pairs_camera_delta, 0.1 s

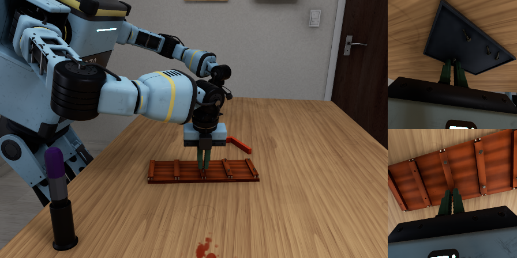R 26 98 917, -2 86 51, 100 0 4, 6. L 40 -94 1558, -39 75 54, -58 25 -77, 9. Base. Camera 431, 1 -95 -32

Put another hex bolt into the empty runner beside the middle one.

R: position x=+0 y=+1 z=+0 grip=-6 | L: position x=+0 y=+1 z=+0 rotation rx=-0.1 ry=+0.1 rz=+0.0 grip=+1
